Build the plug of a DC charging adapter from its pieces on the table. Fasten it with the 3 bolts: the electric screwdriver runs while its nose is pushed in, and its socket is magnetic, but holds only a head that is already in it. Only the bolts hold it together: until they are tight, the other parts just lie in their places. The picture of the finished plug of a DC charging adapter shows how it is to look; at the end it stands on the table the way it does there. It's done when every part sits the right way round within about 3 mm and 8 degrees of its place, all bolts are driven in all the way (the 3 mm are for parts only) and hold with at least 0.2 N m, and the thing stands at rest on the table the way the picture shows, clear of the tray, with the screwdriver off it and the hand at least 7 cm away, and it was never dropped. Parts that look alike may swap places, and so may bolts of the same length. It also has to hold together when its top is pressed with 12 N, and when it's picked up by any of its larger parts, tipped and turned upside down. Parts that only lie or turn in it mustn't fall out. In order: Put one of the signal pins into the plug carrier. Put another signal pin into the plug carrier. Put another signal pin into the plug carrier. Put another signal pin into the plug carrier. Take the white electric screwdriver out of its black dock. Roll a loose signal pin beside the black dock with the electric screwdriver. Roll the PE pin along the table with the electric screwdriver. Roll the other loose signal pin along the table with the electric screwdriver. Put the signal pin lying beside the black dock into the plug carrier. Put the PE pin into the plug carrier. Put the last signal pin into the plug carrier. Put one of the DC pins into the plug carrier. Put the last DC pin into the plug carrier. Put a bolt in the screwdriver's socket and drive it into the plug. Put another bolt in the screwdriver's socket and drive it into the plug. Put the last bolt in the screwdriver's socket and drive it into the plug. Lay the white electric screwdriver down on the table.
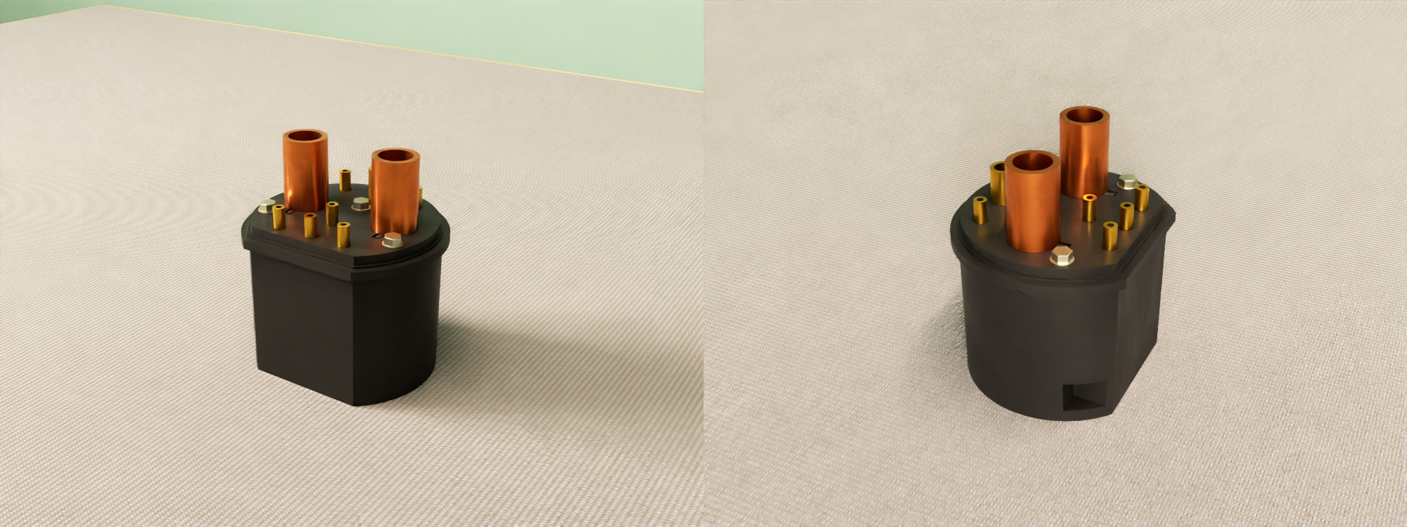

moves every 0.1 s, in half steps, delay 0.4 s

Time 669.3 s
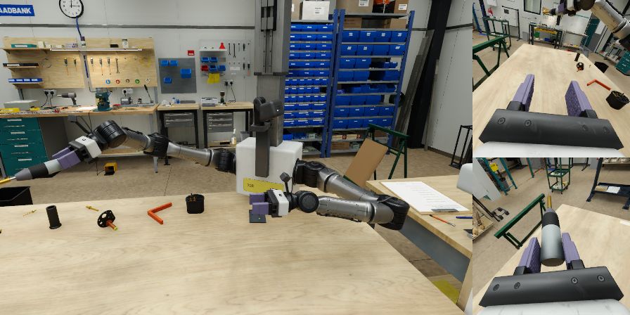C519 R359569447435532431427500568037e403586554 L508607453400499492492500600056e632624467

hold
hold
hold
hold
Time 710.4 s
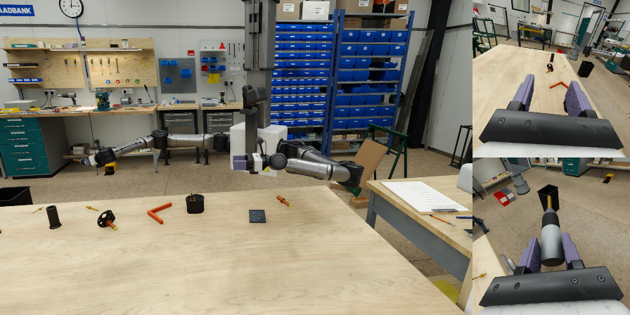C519 R284628625422533552555500583037e378604659 L492594518400500497497499600056e618611525

R500492491501490502500
R499486482501480502500
R500482475501470502500
R500480470501466502500
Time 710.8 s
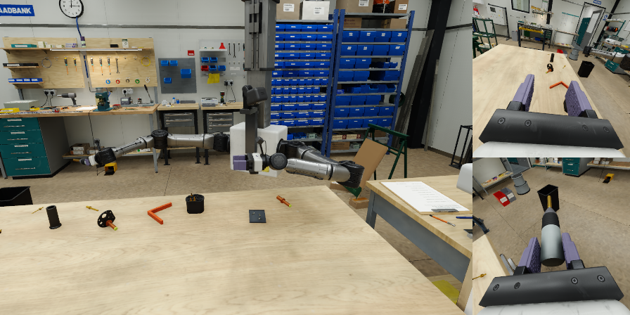C519 R284628625421533552555500583037e378604659 L492594518400500497497499600056e618611525

R499480469501464502500
R500482468501464502500
R502482467501464502500
R504484466501464502500
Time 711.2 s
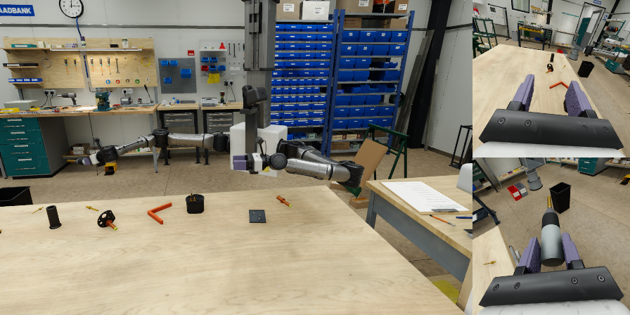C519 R284626620413533537540500592037e378604664 L492594518400500497497499600056e618611525

R503486464501464502500
R503488464499464503500
R503490464499464503500
R504494466501464502500
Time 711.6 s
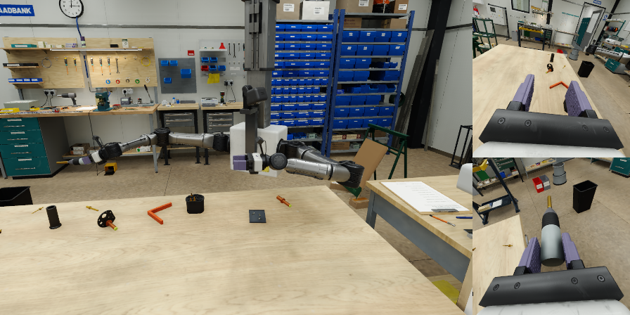C519 R285622613407533513513499599037e378604672 L492594518400500497497499600056e618611525

R504496466500466500500
R503498464498466501500
R503502464499464503500
R506514465499464503500
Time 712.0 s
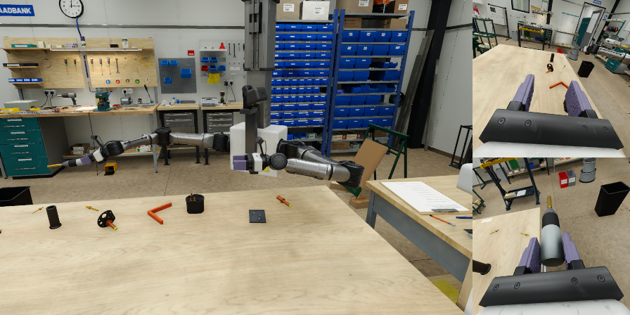C519 R286621605407533487486499599037e379604676 L492594518400500497497499600056e618611525

R506528465500466500500
R502552471500472500500
R499574478499482503500e498512485
R494588490499490503500
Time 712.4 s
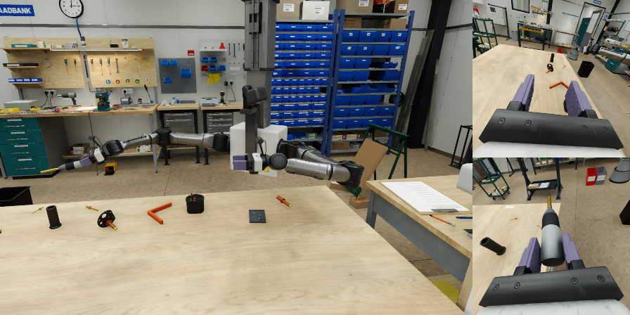C519 R287622597414533462459499591037e379605678 L492594518400500497497499600056e618611525

R492590498
R489588501
R490580499
R492558498
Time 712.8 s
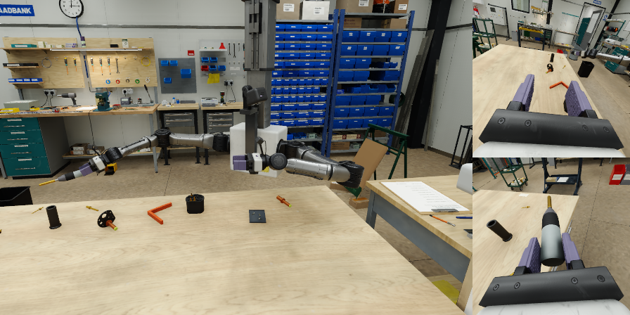C519 R287635591422533447443499582037e379607676 L492594518400500497497499600056e618611525

R494534501
R496514500
hold
R498498501498500501500
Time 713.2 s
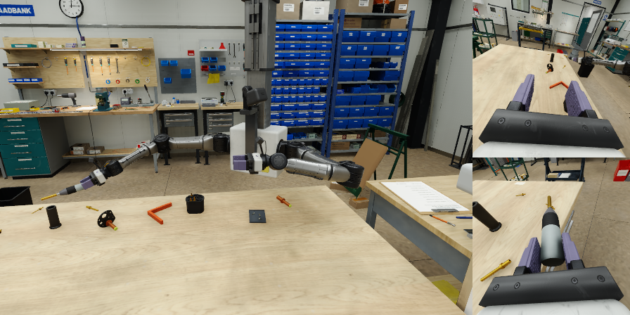C519 R285653591423533446442499582037e378614671 L492594518400500497497499600056e618611525

hold
hold
hold
R497494499
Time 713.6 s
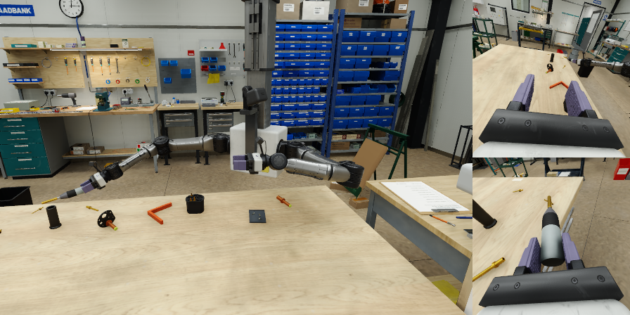C519 R285657591423533446443499582037e378617670 L492594518400500497497499600056e618611525

hold
hold
hold
hold
hold
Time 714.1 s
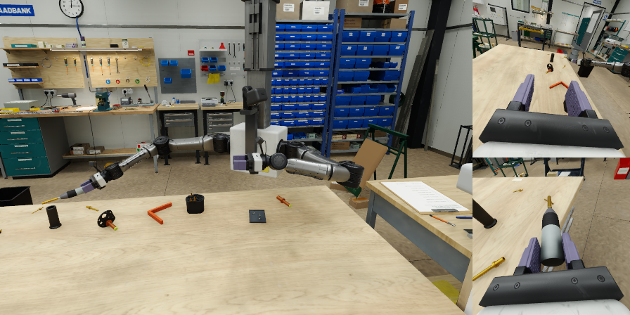C519 R285657591423534446443499582037e378617670 L492594518400500497497499600056e618611525

R497496499497500502500
hold
hold
hold
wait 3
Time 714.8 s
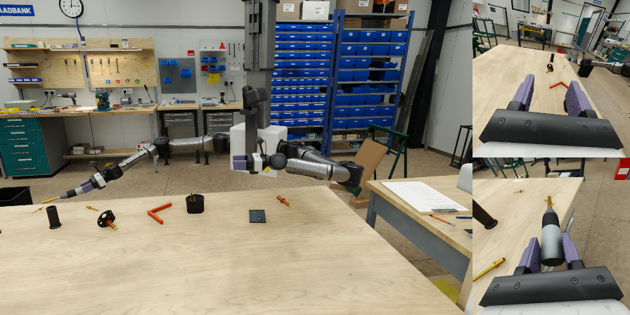C519 R285657591423533446443500582037e378618670 L492594518400500497497499600056e618611525

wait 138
R496496500
R486498499
R475502496500500500500
R468506495
R469508494
R480514497
R493516499498502501500
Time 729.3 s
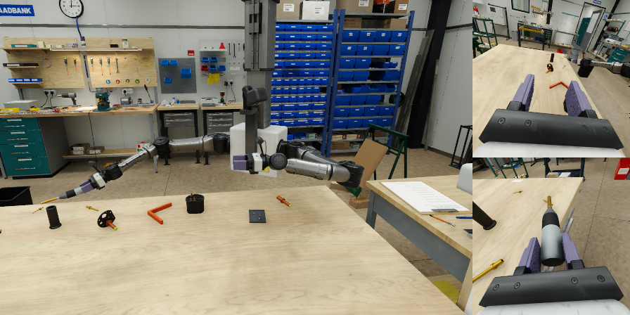C519 R283657591423533446442500582037e378618669 L493594518400500497497499600056e618611525

R500510500
R502504499
R501500497
R503496496
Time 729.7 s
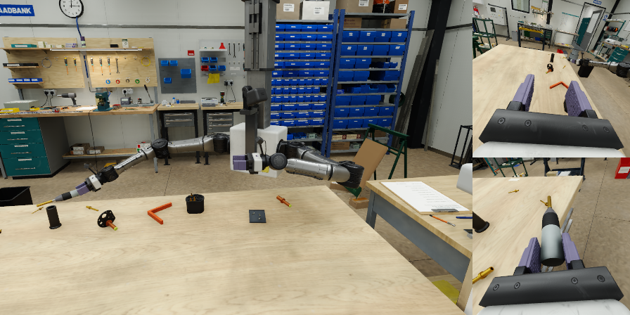C519 R278661590423534446443500582037e378619661 L492594518400500497497499600056e618611525

R504496495
R504496495
R504496495
R503496496
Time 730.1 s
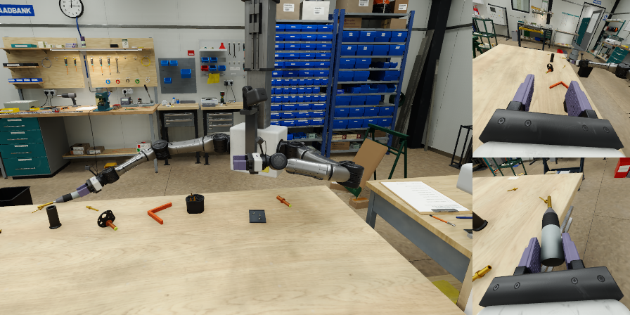C519 R279662590423534446443500582037e378622661 L492594518400500497497499600056e618611525

R503496498
R505496497
R504496495
R504496495
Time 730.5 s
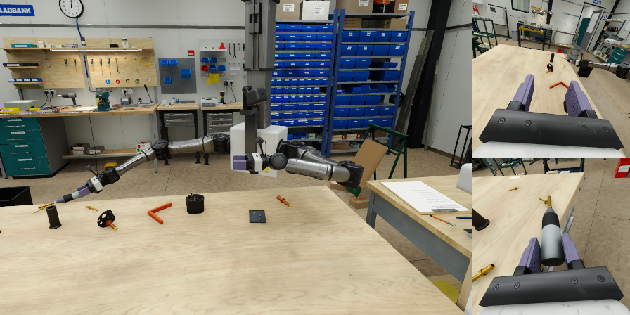C519 R281662589423534446443500582037e378622662 L493594518400500497497499600056e618611525

R504496495
R504496495
R504496495
R504496495
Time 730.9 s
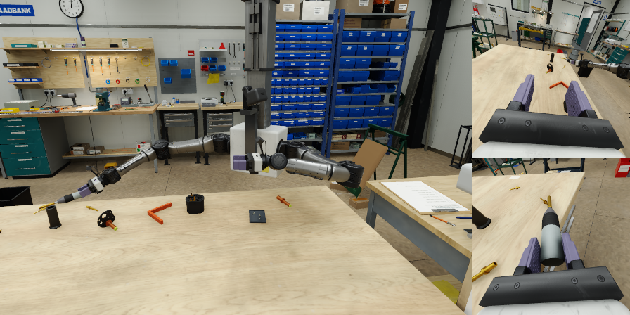C519 R282662588423534446443500582037e378622663 L493594518400500497497499600056e618611525

R504496495
R503496494
R505496493
R509496491
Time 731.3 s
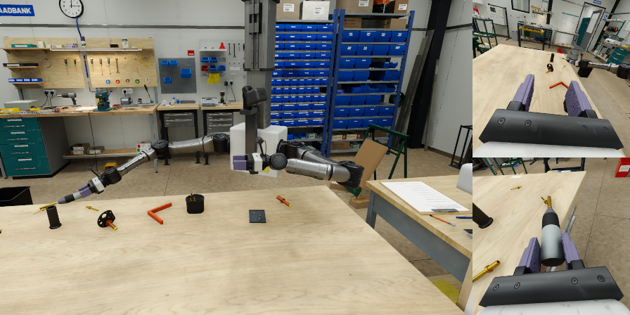C519 R283662588423534446443500582037e378622664 L492594518400500497497499600056e618611525

R510496492
R508496493
R508496493
R509496491
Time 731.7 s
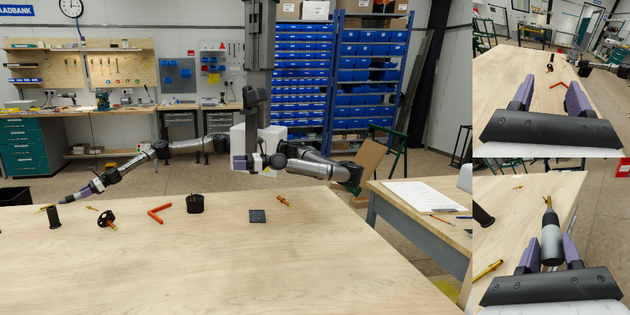C519 R285662586423534446443500582037e378622664 L492594518400500497497499600056e618611525

R509496491
R508496489
R508496489
R508496489
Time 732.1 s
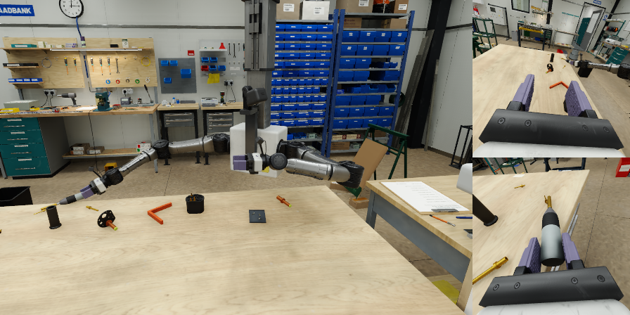C519 R287662585423534446443500582037e378622665 L492594518400500497497499600056e618611525

R506496490
R506496490
R506496490
R506496490
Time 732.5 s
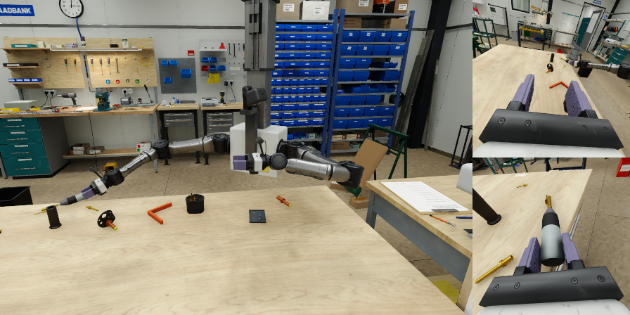C519 R289662583423534446443500582037e378622665 L492594518400500497497499600056e618611525

R506496490
R505496488
R505496488
R504496486
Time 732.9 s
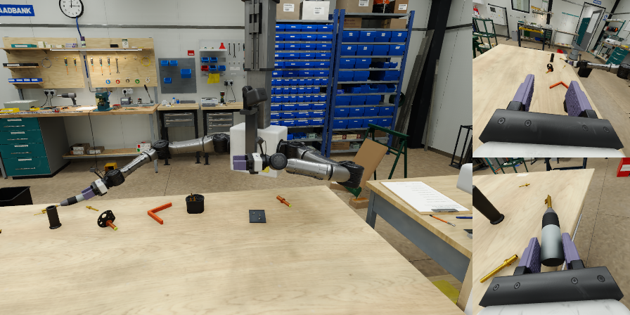C519 R291662581423534446443500582037e378622665 L492594518400500497497499600056e618611525

R502498487
R503498489
R503498489
R502496487
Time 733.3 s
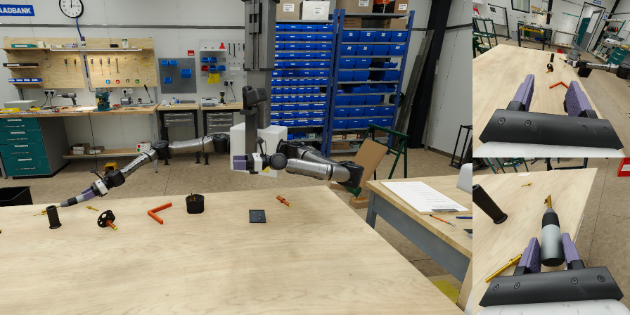C519 R292662578423534446443500582037e378623664 L492594518400500497497499600056e618611525

R502496487
R501496490
R498494497
R495488503
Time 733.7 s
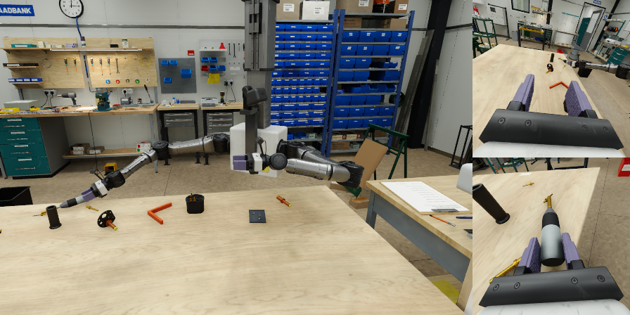C519 R293662576423534446443500582037e378623662 L492594518400500497497499600056e618611525

R495478503
R498470501
R504470500
R517474502
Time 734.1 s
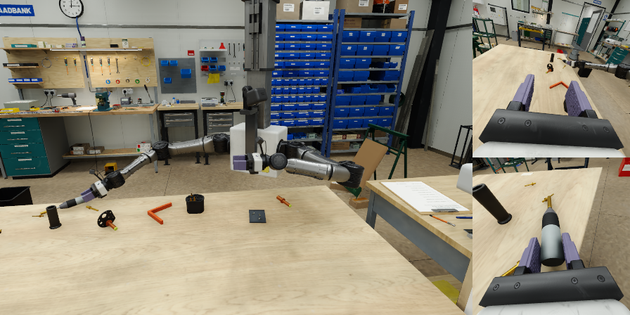C519 R293662574423534446443500582037e378623661 L493594518400500497497499600056e618611525

R532480505
R541482507
R540486505
R527490503
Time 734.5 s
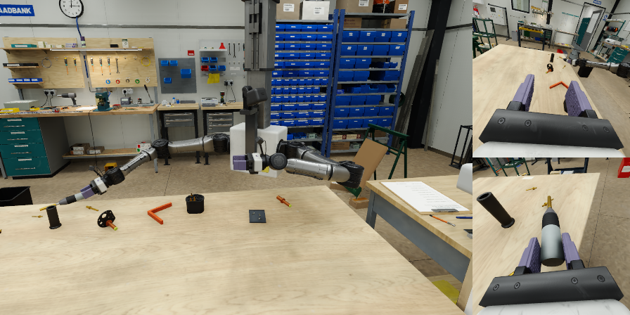C519 R294657575423534446443500582037e378620663 L492594518400500497497499600056e618611525

R512494500
hold
hold
hold
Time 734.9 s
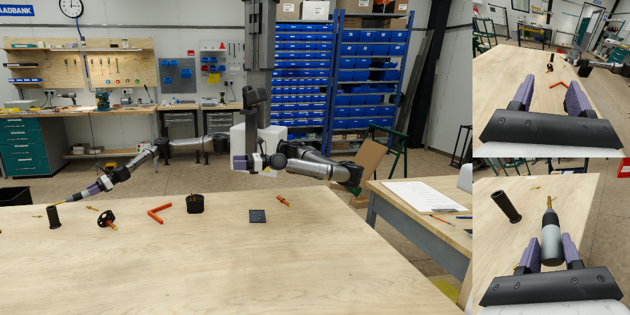C519 R303654576422534447443500582037e378619670 L493594518400500497497499600056e618611525

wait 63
R499494498
R500486500
R503472501
R506448506
R509428509
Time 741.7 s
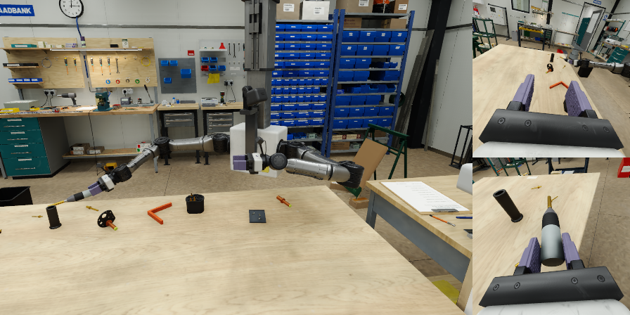C519 R303654576423534446443500582037e378618671 L492594518400500497497499600056e618611525

R509418509
R509420509
R507440505
R505464502
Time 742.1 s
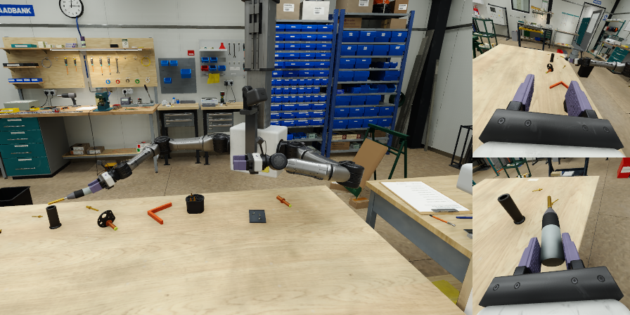C519 R304648576423534446443500582037e378616673 L493594518400500497497499600056e618611525

R501482502
hold
hold
hold
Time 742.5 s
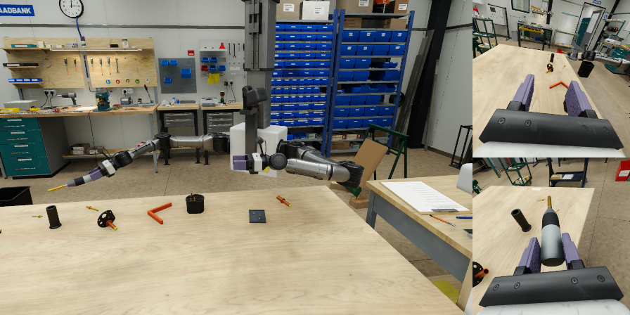C519 R307633578423534446443500582037e379612677 L492594518400500497497499600056e618611525

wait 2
B503502500
B512508500
R500496496 B525517499
B536525499
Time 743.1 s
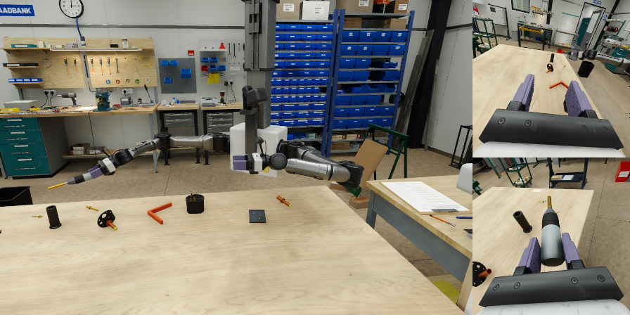C519 R307631579423534446443500582037e379612678 L492594518400500497497499600056e618611525

B542530499
B541529500
B535524500
B523516499
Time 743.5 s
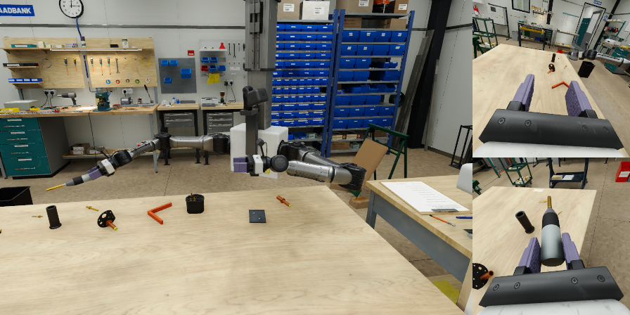C519 R308631572422534447443500582037e380612672 L493594511400500497497499600056e618611519

B510507499
hold
hold
hold
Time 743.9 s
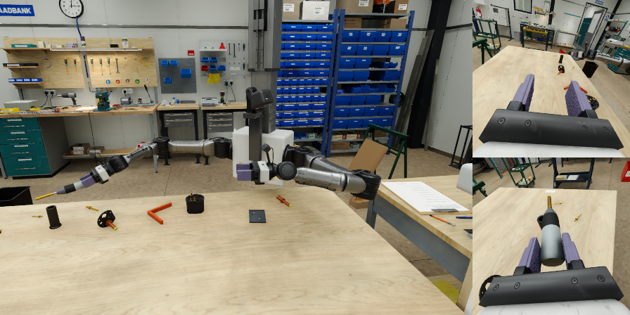C519 R311631549422533446443501582037e382612651 L496593489400500497497500600056e621611498

hold
hold
hold
hold
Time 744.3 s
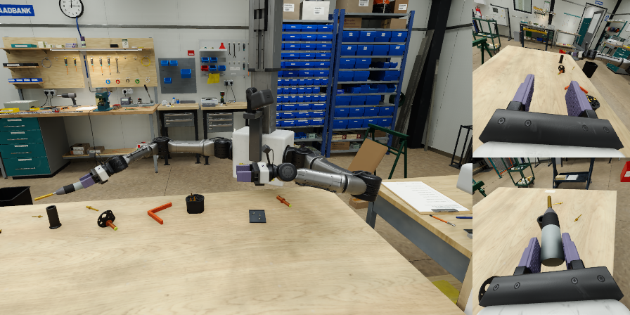C519 R311631550422534447444500583037e383612648 L496594489400500498498499600056e621611495

hold
hold
R499498498
hold
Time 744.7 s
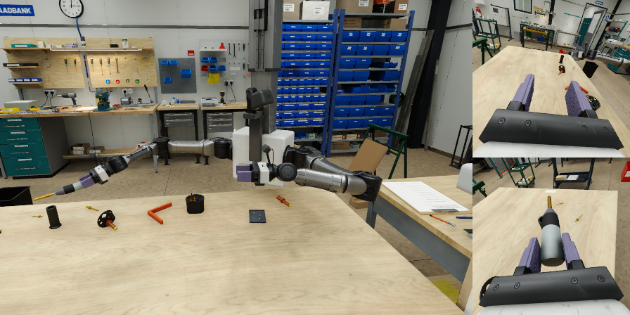C519 R311631549422534447443500582037e383612648 L496594489400500498498499600056e621611495

hold
hold
hold
hold
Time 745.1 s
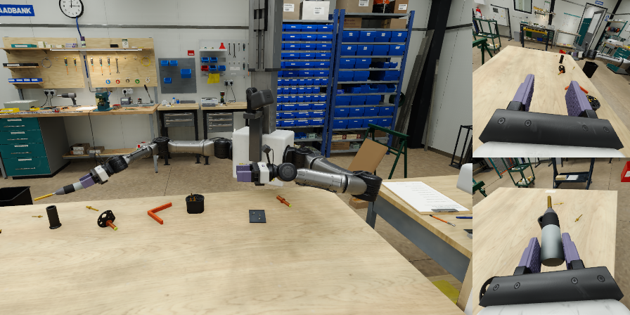C519 R311631549422534447443500582037e383612648 L496594489400500498498499600056e621611495

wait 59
R503494505498502501500
R508492514499506503500
R519484530499512503500
R532478544499518503500
R542476559497524504500
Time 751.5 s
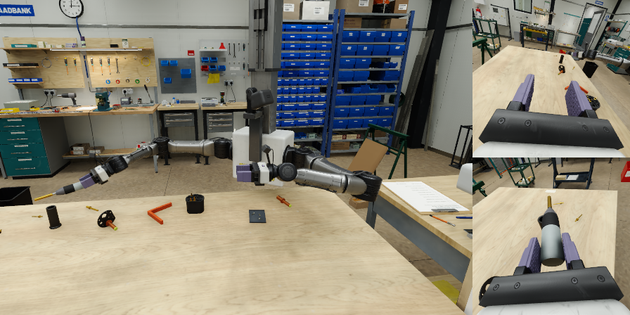C519 R311631549422534447443500582037e383612648 L496594489400500498498499600056e621611495

R549478567497530504500
R553484571499532503500
R553492571499530503500
R548500565497528504500
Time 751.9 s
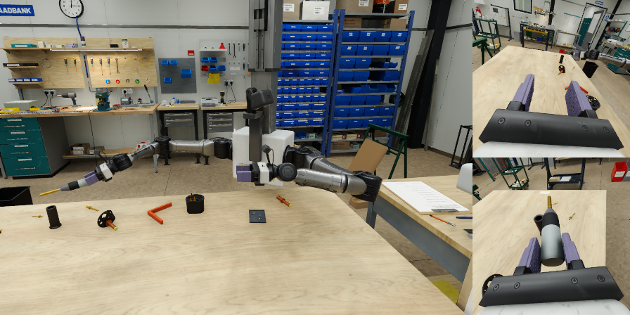C519 R315628556418533454451500587037e384612654 L496594489400500498498499600056e621611495

R545506560499526503500
R533506546499520503500
R518504529499514503500
R508502514
